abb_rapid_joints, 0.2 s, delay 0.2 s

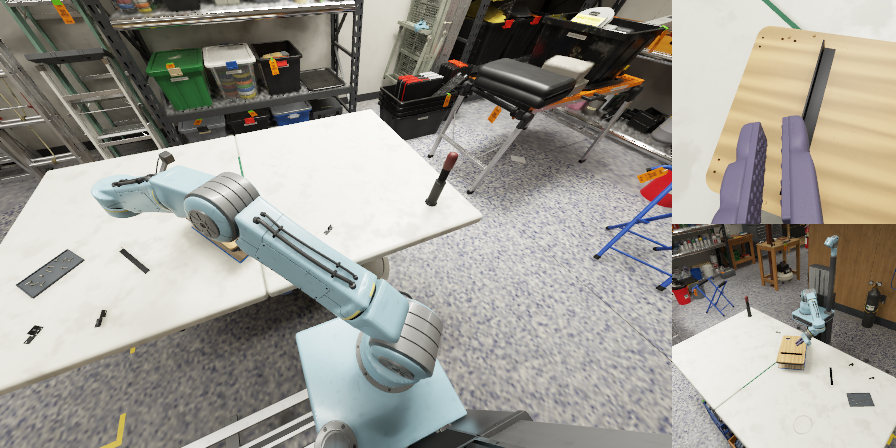R joints -42 58 12 53 -94 86 -102, 663 415 199, 71 -41 -57, -50 -87 0, 11. Torso joints 452. Base. Camera 11 158 673, 59 -21 -78, -34 -94 0
MoveAbsJ [-42.0,58.1,11.7,53.1,-94.3,85.9,-102.2], vmax, fine, tool0;
g_MoveTo 11.0;
Set_torso [451.7];
Set_base [0.0,0.0,0.0];

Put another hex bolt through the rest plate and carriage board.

MoveAbsJ [-42.1,58.2,11.6,52.9,-94.3,86.1,-102.3], vmax, fine, tool0;
Set_base [-1.8,52.4,0.2];
